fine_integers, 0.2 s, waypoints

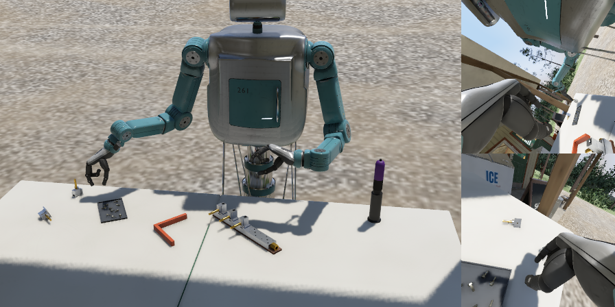R 332 -585 829, 30 8 -95, 13 -99 -4, 18, tips 15 23 124, 15 70 126, 6 43 74. L 364 40 960, 23 -79 -57, 31 61 -73, 24, tips 15 -20 124, 16 -74 125, 7 -43 74. Base. Camera 2077 272 1841, -89 -17 -43, -18 98 -2
33243,-58523,82933,-30368,-1934,-4770,1833,1513,2349,12410,1547,7018,12558,641,4346,7409,36382,4044,96045,2574,24962,-12287,2405,1540,-1955,12424,1572,-7372,12479,659,-4350,7369,0,0,0

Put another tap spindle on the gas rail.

31796,-63090,81852,-30872,1369,-5790,1852,1522,2334,12411,1532,7028,12559,559,4353,7392,35940,4314,96496,3068,24238,-12295,2447,1550,-1938,12425,1575,-7378,12477,661,-4351,7381,-2,3,0
